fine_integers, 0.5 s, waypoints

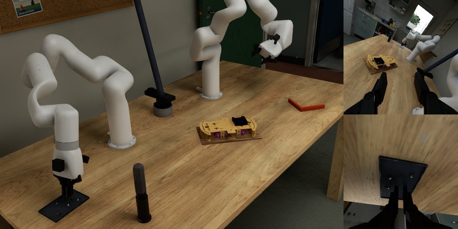R 235 -716 57, 8 -25 -97, 95 31 0, 9. L 330 379 259, 0 -100 -9, -87 -5 50, 56. Camera 1227 -1187 815, -63 64 -44, 73 68 -6
23491,-71624,5671,17117,23637,-2280,945,33000,37947,25905,14954,-8624,7900,5641

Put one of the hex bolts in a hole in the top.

23457,-71461,2934,17023,23322,-2594,973,32996,37950,25908,14969,-8608,7914,5640
